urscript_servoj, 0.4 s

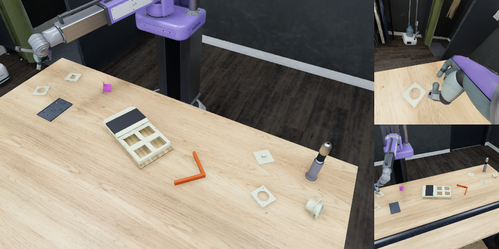R joints 17 85 207 -41 -94 127, 667 -329 157, 16 -23 -96, -75 -66 3, 2, tips 18 32 102, 19 63 102, 7 35 83, -8 31 76, -18 31 67. Torso joints 660. Base. Camera 1428 928 1021, -62 -33 -71, -48 88 1
servoj([0.2937, 1.4866, 0.207, -0.7130, -1.6378, 2.2159])
rq_move(250)
set_thumb([0.018, 0.032, 0.102])
set_index([0.019, 0.063, 0.102])
set_middle([0.007, 0.035, 0.083])
set_ring([-0.008, 0.031, 0.076])
set_little([-0.018, 0.031, 0.067])
set_torso([0.660])
set_base([0.000, 0.000, 0.0000])

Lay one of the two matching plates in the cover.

servoj([0.3287, 1.4117, 0.239, -0.6536, -1.6716, 2.4103])
rq_move(255)
set_thumb([0.017, 0.031, 0.103])
set_index([0.018, 0.064, 0.105])
set_middle([0.006, 0.037, 0.086])
set_ring([-0.008, 0.031, 0.077])
set_little([-0.018, 0.032, 0.071])
